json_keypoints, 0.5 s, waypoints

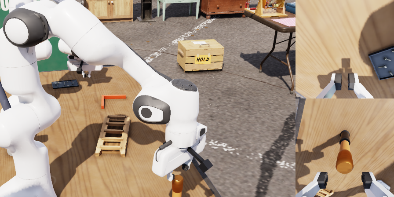R 481 -623 245, 0 0 -100, -86 -50 -1, 56. L 377 598 74, 10 -3 -99, -89 45 -10, 10. Camera 111 -1511 940, 26 86 -43, 96 -28 2
{"right": {"points": [480.7, -623.2, 364.8, 514.0, -603.7, 245.1, 448.6, -641.8, 244.6]}, "left": {"points": [365.2, 601.4, 193.8, 364.0, 604.6, 72.9, 390.5, 591.3, 75.9]}}

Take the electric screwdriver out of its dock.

{"right": {"points": [480.7, -623.3, 364.9, 513.9, -603.8, 245.1, 448.5, -641.9, 244.7]}, "left": {"points": [254.9, 695.5, 197.2, 239.8, 696.1, 77.2, 269.6, 697.0, 77.2]}}
